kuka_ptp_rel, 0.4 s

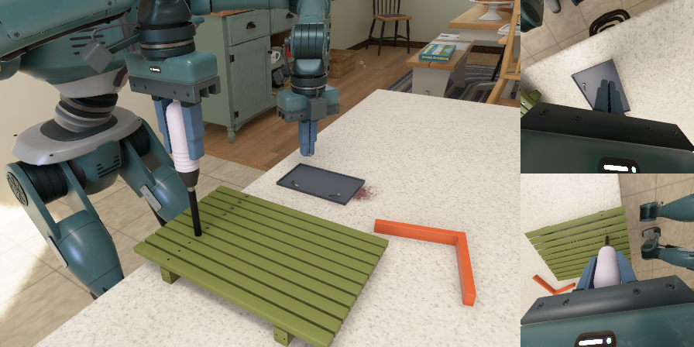R joints 89 40 -77 109 -87 101 -21, 424 -145 183, 1 0 -100, -100 0 -1, 33. L joints 88 41 -100 105 -94 80 30, 443 163 56, 0 0 -100, 56 83 0, 2. Torso joints 314. Base. Camera 780 -465 394, -52 71 -48, 82 57 -4

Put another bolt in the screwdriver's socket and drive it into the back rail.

R: GRIP(0.0)
L: GRIP(0.0)
